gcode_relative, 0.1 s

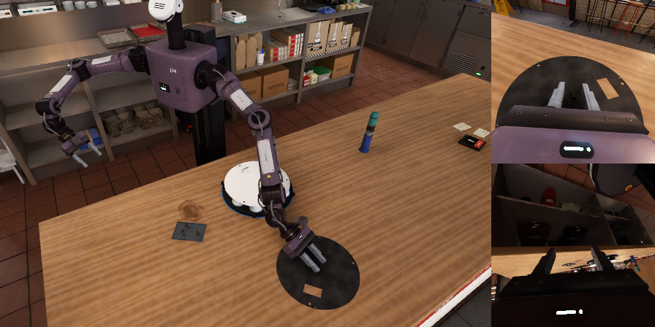R 502 -185 71, -9 71 -70, -99 0 14, 70. L 469 865 25, 16 87 -47, 98 -18 0, 33. Base. Camera 1082 936 928, -67 -38 -64, -50 87 0

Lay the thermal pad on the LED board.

T2 G91 G1 X-0.5 Y-0.5 Z-1.6
